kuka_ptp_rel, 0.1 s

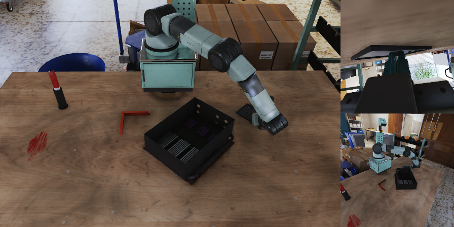R joints -40 87 15 53 20 83 34, 238 405 21, -82 -3 -58, 3 -100 0, 6. Camera 1176 1 897, -74 1 -67, 1 100 0

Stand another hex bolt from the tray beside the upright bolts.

PTP_REL {A1 1.47, A2 0.58, A3 3.44, A4 0.00, A5 -3.51, A6 -0.42, A7 1.73}
GRIP(3.6)
